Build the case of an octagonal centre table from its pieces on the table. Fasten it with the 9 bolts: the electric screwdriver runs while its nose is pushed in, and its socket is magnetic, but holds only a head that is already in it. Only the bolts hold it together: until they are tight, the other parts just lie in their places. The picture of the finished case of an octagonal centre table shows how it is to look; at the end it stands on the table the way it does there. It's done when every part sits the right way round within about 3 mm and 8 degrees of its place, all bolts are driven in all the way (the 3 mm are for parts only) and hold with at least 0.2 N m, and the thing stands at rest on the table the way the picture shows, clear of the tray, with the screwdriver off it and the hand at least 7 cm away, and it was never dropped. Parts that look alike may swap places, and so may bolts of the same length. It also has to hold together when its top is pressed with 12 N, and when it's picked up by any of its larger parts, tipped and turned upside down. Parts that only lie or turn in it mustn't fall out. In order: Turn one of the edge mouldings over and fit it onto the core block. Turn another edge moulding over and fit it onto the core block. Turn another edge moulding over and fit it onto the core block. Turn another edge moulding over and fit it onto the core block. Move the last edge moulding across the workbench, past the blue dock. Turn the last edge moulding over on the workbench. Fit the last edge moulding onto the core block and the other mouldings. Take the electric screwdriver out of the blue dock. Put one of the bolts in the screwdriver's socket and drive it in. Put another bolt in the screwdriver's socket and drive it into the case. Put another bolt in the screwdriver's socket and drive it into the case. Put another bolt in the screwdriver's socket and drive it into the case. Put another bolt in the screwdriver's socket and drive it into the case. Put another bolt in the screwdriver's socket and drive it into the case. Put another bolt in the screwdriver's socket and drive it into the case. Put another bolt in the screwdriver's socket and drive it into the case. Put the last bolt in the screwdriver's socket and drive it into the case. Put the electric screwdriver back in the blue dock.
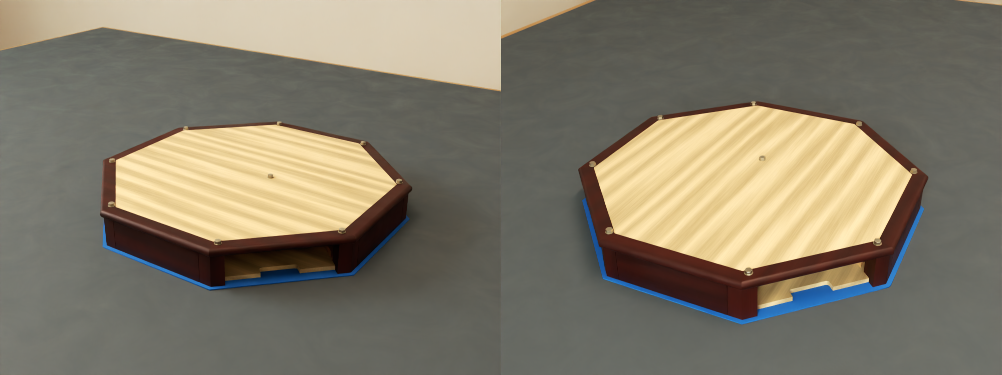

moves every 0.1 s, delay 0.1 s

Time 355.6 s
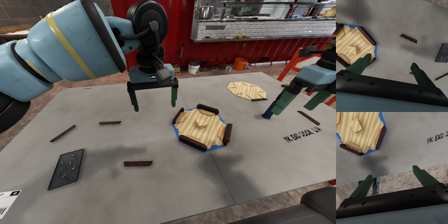C542 R597560314500600500598500518110e640513250 L492562321501600500402501482110e427527282 E490542

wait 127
L499500500
L495500499
L489500497e488493496
L481499496
L473497495e475494491
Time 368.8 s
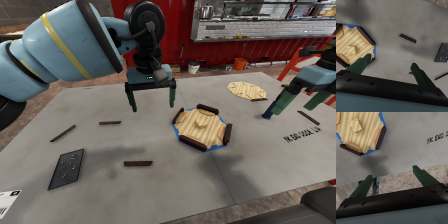C542 R597560314500600500598500518110e640514250 L488563321501600500402501482110e422526281 E490542

L464499494
L458497493500499500497e463497485
L454496492500496500500e461490480
L453497490500492500494
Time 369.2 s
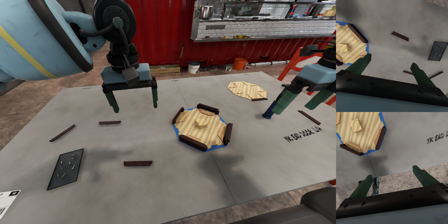C542 R597559314500600500598500518110e640513250 L472561318501600501402501480107e406522274 E490542

L455497490499488500500
L455497491499485500490e468499478
L454497492500480500500
L454498492500477500491
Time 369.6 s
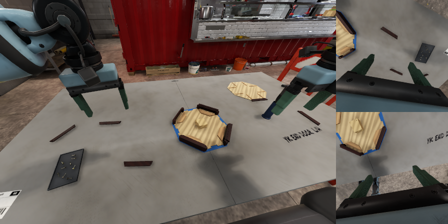C542 R597560314500600500598500518110e640514250 L452560314501600500408501461091e391522264 E490542

L454499492499476501500
L454498492499475501490
L455498492500475500500e476501473
L454498491500475500490
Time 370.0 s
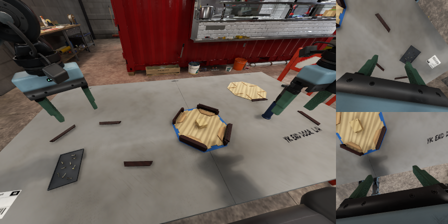C542 R597560314500600500598500518110e640513250 L431559310501600500429500430072e379524252 E490542

L453499491500476500500
L453500491500476500491
L455498491500476501500
L459498491500478501494
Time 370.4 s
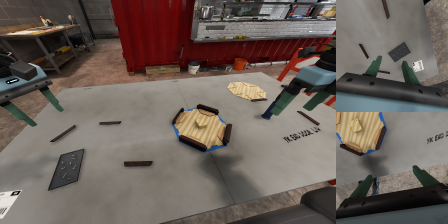C542 R597560314500600500598500518110e640514250 L410559306501600500460501408053e371527241 E490542

L466498492500481500500
L474499494500485500500e494500486
L482499496500490500500
L489499498500494500500
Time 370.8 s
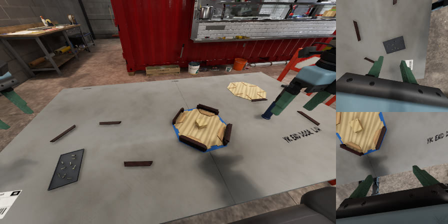C542 R597559314500600500598500518110e640514250 L396558303501600501486501401047e368527234 E490542

hold
L499500500499500501503
hold
L500500500500500500496
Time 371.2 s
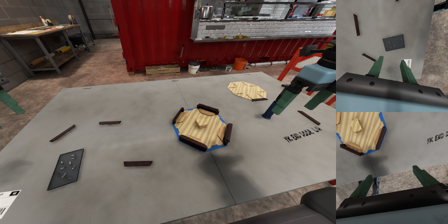C542 R597559314500600500598500518110e640513250 L394557303500600500489500401050e368527234 E490542

hold
hold
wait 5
R500500501
R499500502501500500500
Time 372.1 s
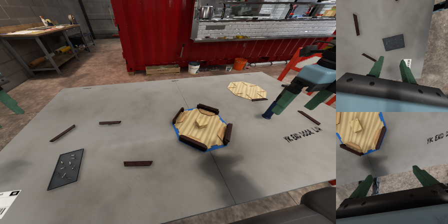C542 R597559314500600500598500518110e639513250 L394557303501600500489500401044e368527234 E490542

R498500504503499501500
R497501505504498502500e501500498
R497501507505498502500
R496500509506498502500
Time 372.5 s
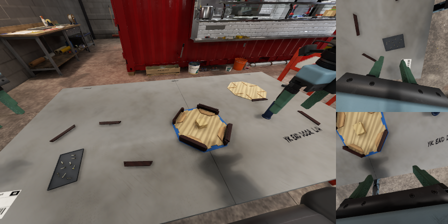C542 R596560316498600506598501520110e640514249 L394558303501600500489500401044e368527234 E490542

R495500511507497502500e501500498
R494499513509496503500e500498497
R493498515510496503500
R492498516511496503500e501501497
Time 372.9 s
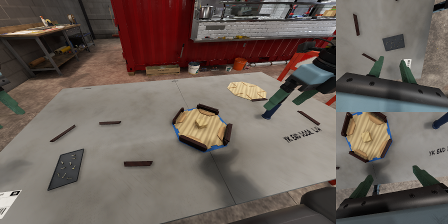C542 R593559322493598518597502526110e640514249 L394558303501600500489500401044e368527234 E490542

R491497517512495504500e502500495
R490494518514494504500e502501495
R490492519515493504500e502502495
R488491520516492504500e502503495
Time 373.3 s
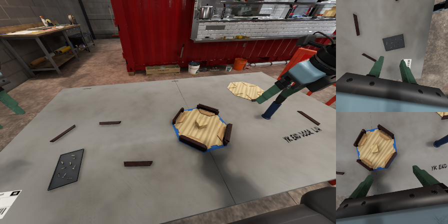C542 R589557330485592537594501535110e641514247 L394558303501600500489500401044e368527234 E490542

R487488520517492504500e503503495
R486486519518492504500e503503495
R486483519519491504500e503503494
R485479519521490504500e503504494
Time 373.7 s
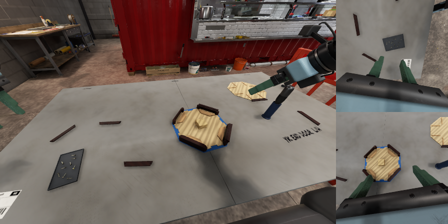C542 R583551339474578557588495546110e642515245 L394558303501600500489500401044e368527234 E490542

R485476518522490503500e503505494
R486472516524489502500e504505494
R487468514526489502500e505507493
R488464512527489501500e505508493
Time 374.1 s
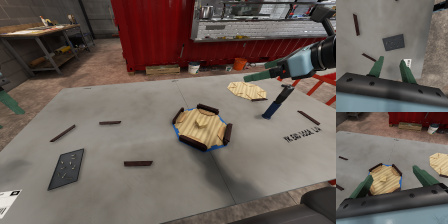C542 R577539346461552576580479556110e643517242 L394558303501600500489500401044e368527234 E490542

R490462509529489499500e505511494
R494457507533489498500e506514494
R497454503536489496500e506517495
R500453499538490493500
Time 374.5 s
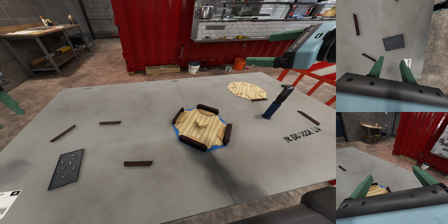C542 R574520349448514584569449551110e645522239 L394558303501600500489500401044e368527234 E490542

R502455495539491491500
R502461491539493489500
R500468488537494487500e505527505
R497475485536494486500
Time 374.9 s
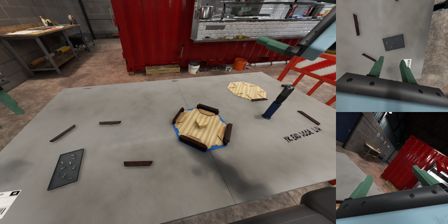C542 R574502345437476574553417518110e648531240 L394557303501600500489500401044e368527234 E490542

R493483482535494485500
R490489481535494485500
R485497480534494483500e499521514
R482505479533493482500
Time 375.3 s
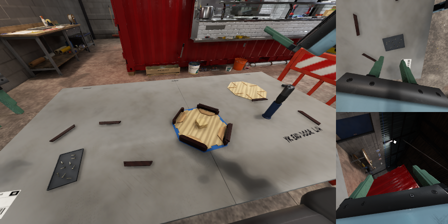C542 R569497336423460549531408474110e648539244 L394557302501600500489500401044e368527234 E490542

R479511478532492482500e497517516
R477517478531491481500e496511516
R476524479530491479500e495510518 Le500500500
R476531482529490479500e494510519
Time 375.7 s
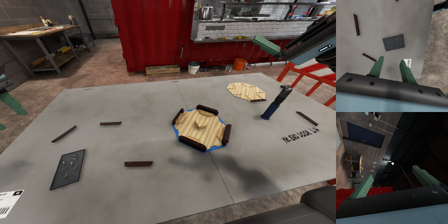C542 R560507328408468522512423437110e646549252 L394560303501600500489500401044e367528234 E490542

R475534480532488476500
R478536483530488476500e492503521
R483542489526488477500
R487541492524488477500e491499520
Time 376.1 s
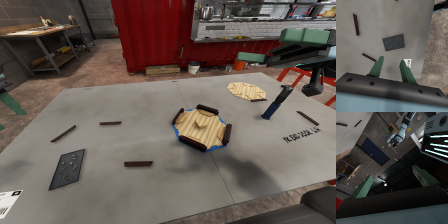C542 R550522321400499495505457410110e642550261 L394559303501600500489500401044e368528234 E490542

R491543495522488476500
R496542498522488476500e491495518
R500541502520488476500
R504537504518489475500e490492517
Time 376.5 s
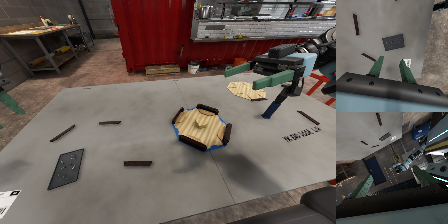C542 R548540319409538483512485402110e638548269 L394558303501600500489500401044e368528234 E490542

R509534507517489475500
R513530509515489476500e490489514
R515526511513491477500
R517521512512492478500e491488512
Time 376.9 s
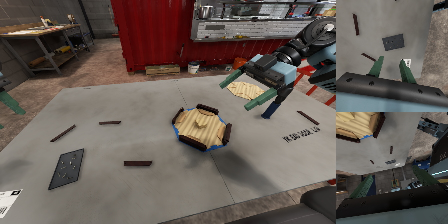C542 R553555324432572484526502403110e634545276 L394559303501600500489500401044e368528234 E490542

R519518512510492478500
R520511513510493479500e491488510
R520508512508494480500
R521506511507495481500e493488507
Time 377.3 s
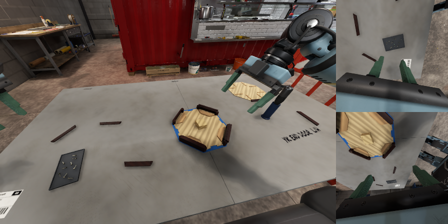C542 R562562329460591489537505407110e630541280 L394560303501600500489500401044e367529234 E490542

R520503511506496483500 Le501504501
R518499510505497485500e494489505
R516498508504498486500 Le500503501
R515495508505498488500e496488502
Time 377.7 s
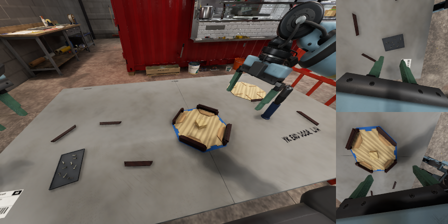C542 R570561334483598496543504410110e627537283 L394559303501600501489501401044e368528234 E490542

R513500506503498489500
R510494505503499491500
R509498503501500493500
R506497503501499495500
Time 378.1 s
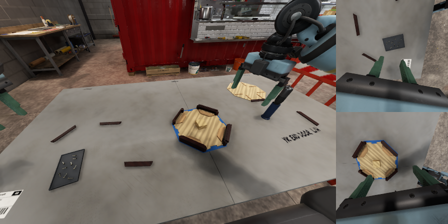C542 R575560336497600499545500411110e626534284 L394559303501600500489500401044e368529234 E490542

R504498502501499497500
hold
hold
hold
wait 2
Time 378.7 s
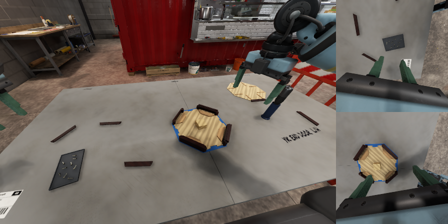C542 R576559336500600500546500411110e625533284 L394559303501600500489500401044e367529234 E490542

hold
E494501
E473503
E443506
E417508
E407509
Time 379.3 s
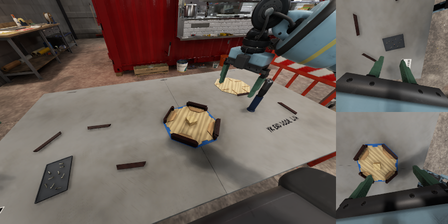C543 R554559349500600500562500422110e612533307 L382559281501600500509500400044e369528208 E478543

E420508
E449505
hold
hold
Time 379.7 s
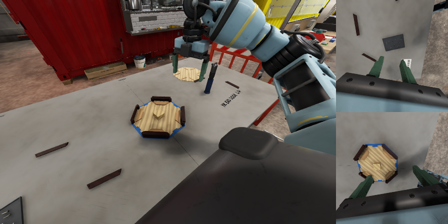C545 R519558359500600499581500442110e586532334 L372558246500600500536500407044e380528173 E462545

hold
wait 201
E503500
E517500
E543500
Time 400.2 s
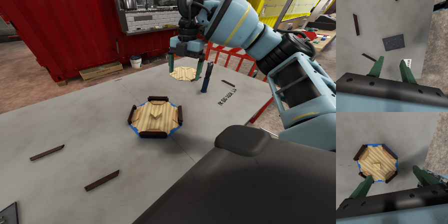C545 R519558359500600499581500442110e586532334 L372558246500600500536500407044e380528172 E462545

E576500
E607500
E631500
E646500
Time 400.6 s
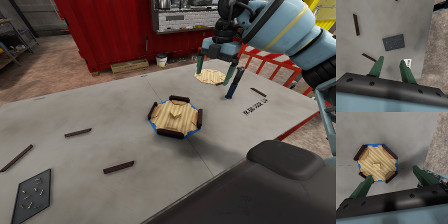C545 R561558346500600500557500418110e617532300 L385558288501600500503500400044e368528217 E482545

E652500
E646500
E631500
E606500
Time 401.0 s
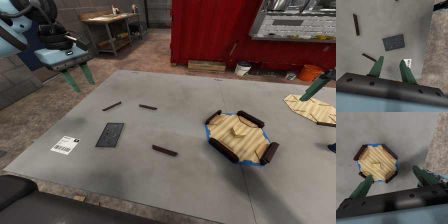C545 R620558286499600500496500400110e637532216 L445558347501600500441500419044e388528301 E519545

E573500
hold
hold
hold
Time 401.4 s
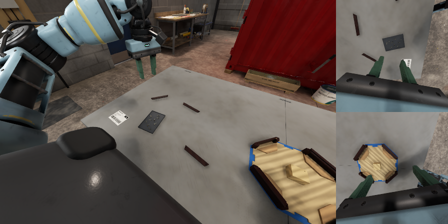C545 R632558247499600500465500406110e626532175 L485558359500600500419500441044e416528332 E537545

hold
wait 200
L501500499
L504500496
L509500491
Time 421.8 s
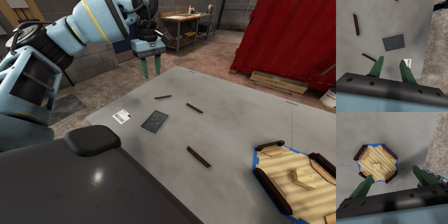C545 R632558245499600500464500407110e625532174 L486558359501600500419500442044e417527333 E538545

L514501485500499500500
L519503479
L525505473500499500500
L530506468500498500500
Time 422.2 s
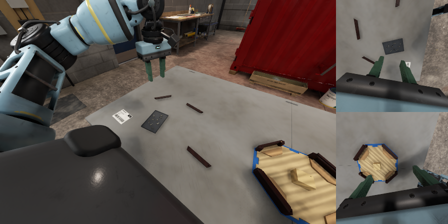C545 R632558245499600500464500407110e625532174 L493559351500600500419500441044e422527335 E538545

L532509464500498500500e522494504
L531512463500498500500
L530515465500498500500
L530519467499498500500
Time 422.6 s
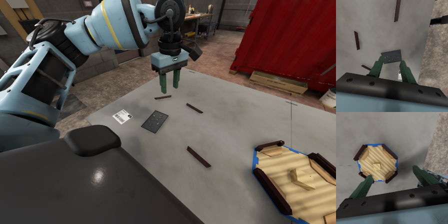C545 R632559245499600500464500407110e625532174 L507564336500600500421500438044e433526337 E538545

R500500500 L530522467e528500502
L529525467500498499500
L527527469
L526530472500498500500
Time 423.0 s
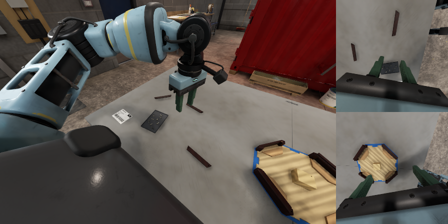C545 R632558245499600500464500407110e625532174 L520573321500600500423500436044e446526337 E538545

L524535475
L522538477500498499500
L518542478e525516499
L515544480500499500500
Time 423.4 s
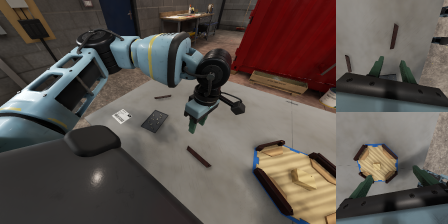C545 R632558245499600500464500407110e625532174 L530589310500600500425500434044e459532337 E538545

L512544484500498500500
L510542488
L508536490500499499500
L507529492500499499500
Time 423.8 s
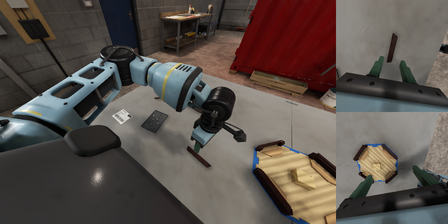C545 R632558245499600500464500407110e625532174 L536609303499600500426499432044e468542336 E538545

L504520495500499500500
L503512497
hold
L500501500
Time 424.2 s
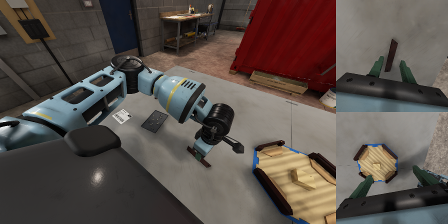C545 R632558245499600500464500407110e625532174 L537617301500600500427500431044e470546335 E538545

hold
hold
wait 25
L500503500
L500507500
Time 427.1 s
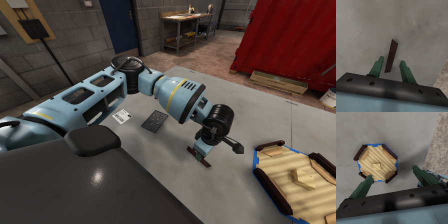C545 R632558245499600500464500407110e625532174 L537617301500600500427500431044e470546335 E538545

L499512501e500503500
L499517502
L499519501
L500518500
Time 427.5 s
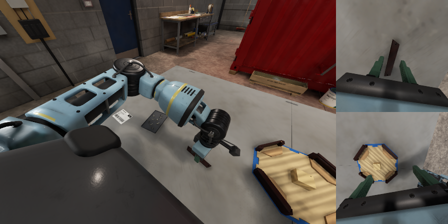C545 R632558245499600500464500407110e625532174 L537624301500600500427500431044e470549335 E538545

L500512500
L500507500
L500504500
hold
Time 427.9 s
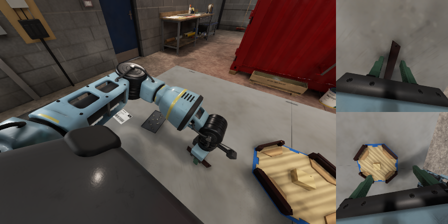C545 R632558245499600500464500407110e625532174 L537628301500600500427500431044e471552335 E538545

hold
L500500500500501500470
hold
hold
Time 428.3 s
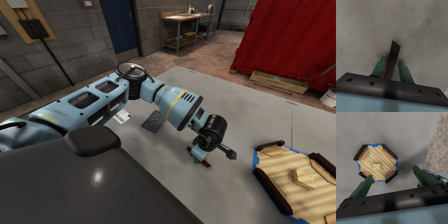C545 R632558245499600500464500407110e625532174 L537628301500600500427500432022e471551335 E538545

hold
hold
hold
L500500500500500500492
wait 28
R498500501 L500499500499500499500
R495500504501501502500 L500496500499499498500
R489500509503501505492e500497501 L501491500497499496500
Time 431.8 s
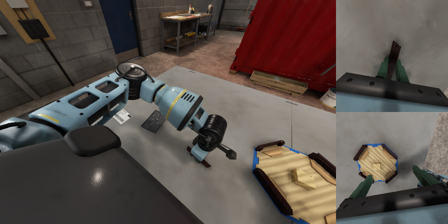C545 R631558246499600500464500407110e625532174 L537628301501600499427500432020e470551335 E538545

R481501515506502508500 L504483499493499492500
R473502520508503510484 L506475498488498486500
R466504525509503513500 L506469498483498480500
R461502529511503516490 L509460498478497475500
